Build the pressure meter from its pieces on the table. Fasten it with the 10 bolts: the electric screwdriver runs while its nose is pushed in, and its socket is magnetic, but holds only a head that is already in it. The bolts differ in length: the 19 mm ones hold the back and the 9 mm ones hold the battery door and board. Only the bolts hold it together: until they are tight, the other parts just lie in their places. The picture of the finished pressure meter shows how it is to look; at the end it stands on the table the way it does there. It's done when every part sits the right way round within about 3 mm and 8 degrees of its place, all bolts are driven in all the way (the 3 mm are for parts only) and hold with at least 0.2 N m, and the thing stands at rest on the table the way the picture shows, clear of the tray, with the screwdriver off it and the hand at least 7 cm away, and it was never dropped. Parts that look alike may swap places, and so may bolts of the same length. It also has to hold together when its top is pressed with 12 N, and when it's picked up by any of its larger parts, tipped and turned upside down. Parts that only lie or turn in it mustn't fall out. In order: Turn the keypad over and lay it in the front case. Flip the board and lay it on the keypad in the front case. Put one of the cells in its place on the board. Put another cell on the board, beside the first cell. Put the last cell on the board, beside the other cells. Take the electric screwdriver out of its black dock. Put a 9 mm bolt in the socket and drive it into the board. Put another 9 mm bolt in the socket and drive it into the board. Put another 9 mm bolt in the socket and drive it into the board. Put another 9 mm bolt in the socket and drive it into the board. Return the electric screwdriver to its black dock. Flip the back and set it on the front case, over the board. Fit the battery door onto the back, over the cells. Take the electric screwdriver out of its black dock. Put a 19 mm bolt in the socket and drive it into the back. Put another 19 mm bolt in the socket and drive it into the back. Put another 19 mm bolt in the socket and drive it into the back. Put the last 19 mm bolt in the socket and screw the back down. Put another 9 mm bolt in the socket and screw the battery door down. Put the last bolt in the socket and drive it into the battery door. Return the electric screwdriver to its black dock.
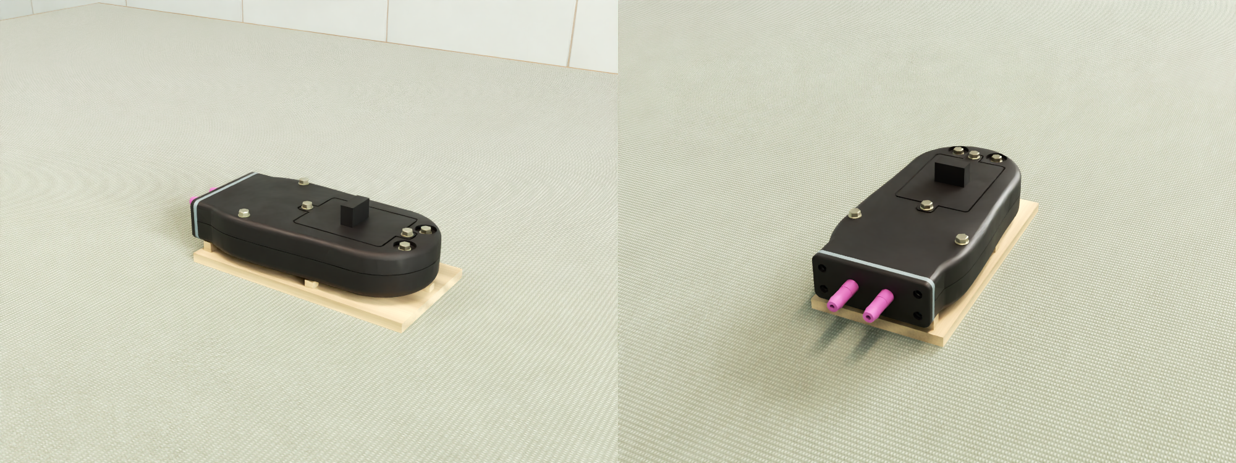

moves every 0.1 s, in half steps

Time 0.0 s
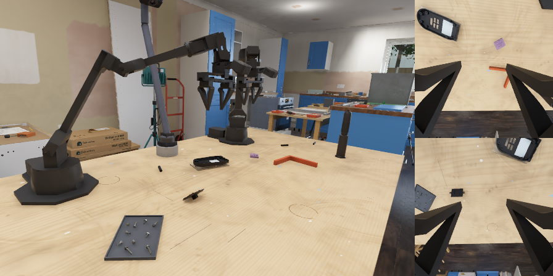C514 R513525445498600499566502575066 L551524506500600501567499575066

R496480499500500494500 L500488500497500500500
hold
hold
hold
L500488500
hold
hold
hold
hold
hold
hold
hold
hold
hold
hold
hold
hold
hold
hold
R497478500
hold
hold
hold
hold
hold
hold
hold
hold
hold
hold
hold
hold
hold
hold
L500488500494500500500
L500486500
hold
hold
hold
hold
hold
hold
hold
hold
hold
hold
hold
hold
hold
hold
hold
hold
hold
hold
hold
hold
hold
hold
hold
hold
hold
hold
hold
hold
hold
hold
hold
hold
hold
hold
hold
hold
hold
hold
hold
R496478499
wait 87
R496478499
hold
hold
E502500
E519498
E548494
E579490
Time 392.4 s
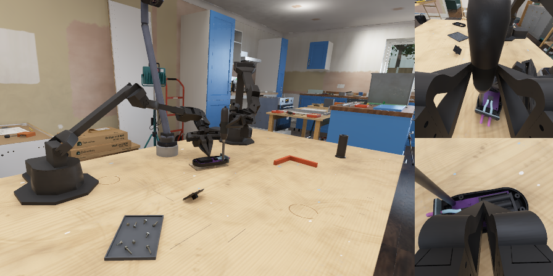C514 R511578482521571433405498468000 L524545483433532434430499571032

hold
hold
hold
hold
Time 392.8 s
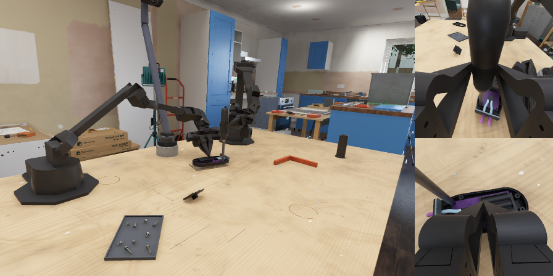C514 R511578482521571433405498468000 L524545483433532434430499571032

hold
hold
hold
hold
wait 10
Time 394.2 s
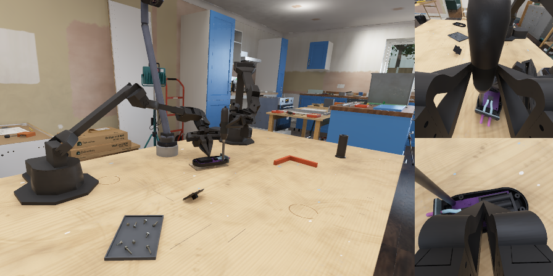C514 R511578482521571433405498468000 L524545483433532433429499571032

hold
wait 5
L498536510510504496500
L497510505503502497500
L497482503497502497500
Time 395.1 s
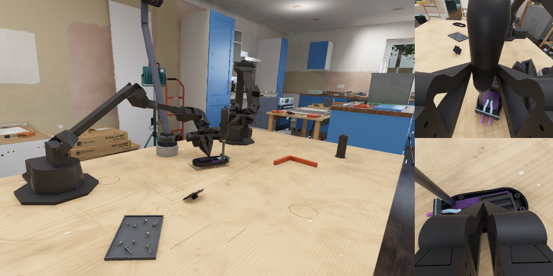C514 R511578482521571433405498468000 L524545483433532434430499571032

L497464500493502498500
L497444497492500500500
L497430494490500501500
L497412494489498502500
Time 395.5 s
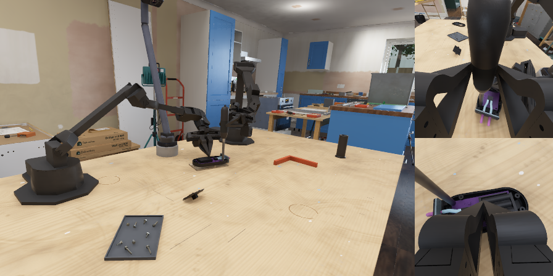C514 R511578482521571433405498468000 L524544483432533434430499571032

L499400496
L497398497
L499414499484500501500
R491516502 L497430497
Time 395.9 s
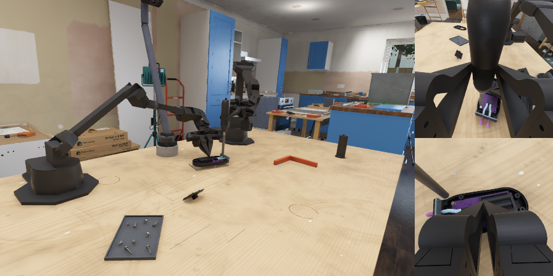C514 R511578482521571433405498468000 L524537483433532434429498571032

R497486505507500502500 L498442489490500501500
R500462508507500499500 L501446477494498503500
R498458515504500499500 L502432463
R496456522503500497500 L504416451496496504500
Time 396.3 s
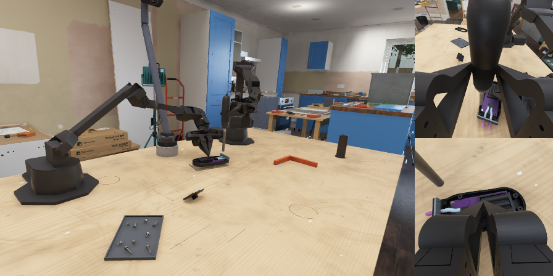C514 R510577483520572433405497468000 L525532480433532433429498570032

R498448528 L506396438496494504500
R498444531502498493500 L510382430497490505500
R501428526506498489500 L516370424497488505500
R506406519511500485500 L519370422498486507500
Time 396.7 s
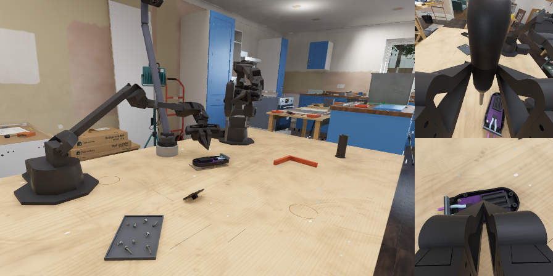C514 R509572486521572434405498468000 L526520471435531431426494567032

R508386512515500481500 L520380426498484507500
R508356506521500476500 L521396433497484505500
R507328502527500470500 L519418446496486504500
R505314493529502469514 L512438460496488504500
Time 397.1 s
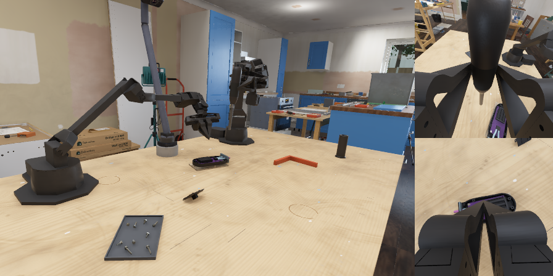C514 R510561487525574438405505468000 L530507461440531427421490561032

R501320480531508469509 L509458474
R499330460531514469500 L502470485
R501344435533526468500
R502358412532536466500 L499472499
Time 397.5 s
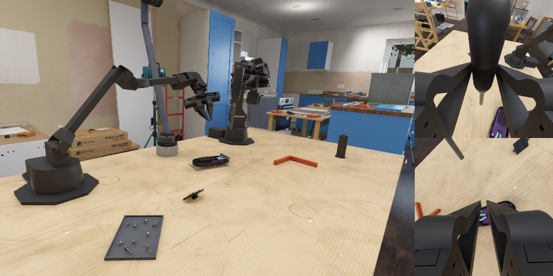C514 R510540482531578446405523478008 L531506458442531425419489558032

R501376390533548465500 L498462504
R496390375534554467500 L498458510490500501500
R491400366534558467500 L498456510
R482406363534560467500 L498456510490500501500
